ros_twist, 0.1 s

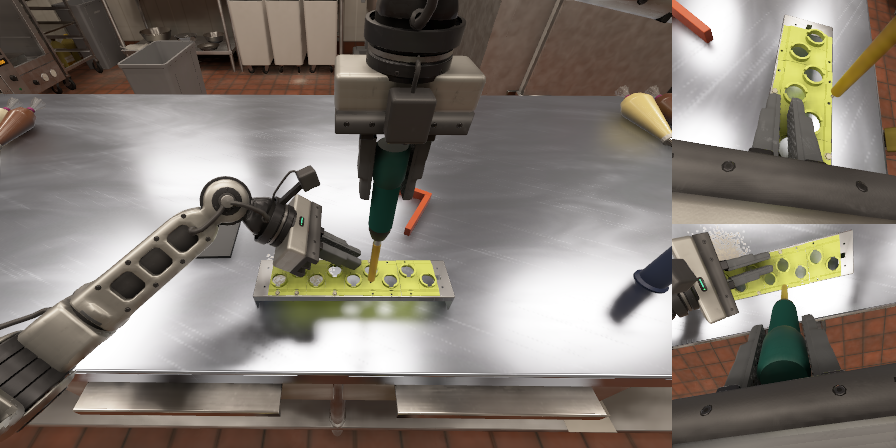R 375 -54 245, 3 1 -100, 0 -100 -1, 34. L 420 -25 66, 0 -82 -57, -100 0 0, 9. Base. Head 0 45. Camera 121 0 440, 71 0 -71, 0 -100 0

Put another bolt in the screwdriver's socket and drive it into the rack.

right_twist: {linear: {x: -0.013, y: -0.009, z: -0.034}, angular: {x: 0.00, y: 0.00, z: 0.00}}
right_gripper: {position: 0.025}
left_twist: {linear: {x: -0.007, y: -0.001, z: -0.023}, angular: {x: 0.00, y: 0.00, z: 0.00}}
left_gripper: {position: 0.009}
cmd_vel: {linear: {x: 0.000, y: 0.000}, angular: {z: 0.00}}
head: {pan: 0.00, tilt: 0.00}
